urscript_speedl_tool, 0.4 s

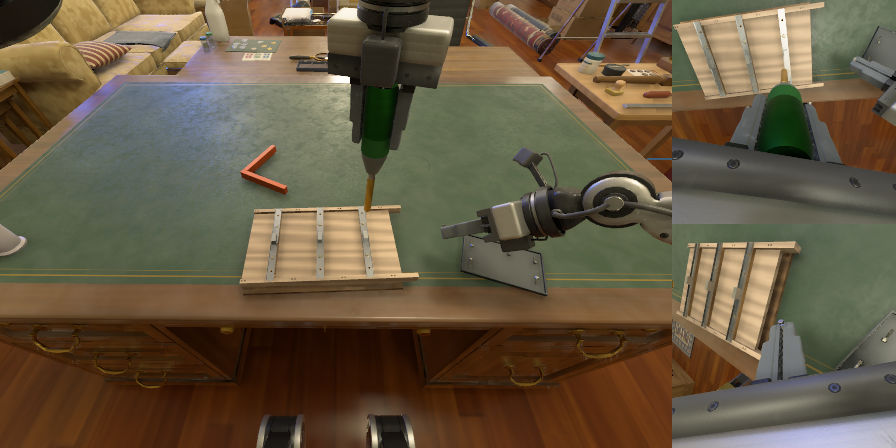R 198 379 300, -62 71 33, 75 43 50, 2. L 51 195 310, 0 100 0, 95 0 -31, 37. Base. Head 0 50. Camera 466, 0 77 64, 100 0 0

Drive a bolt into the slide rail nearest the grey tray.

speedl(in_tool([0.039, -0.050, 0.046, 0.44, 0.22, -0.51]), a=5) # right
rq_move(255) # right
speedl(in_tool([0.000, 0.000, 0.000, 0.00, 0.00, 0.00]), a=5) # left
rq_move(255) # left
set_base([0.000, 0.000, 0.000])
set_head([0.00, 0.00])
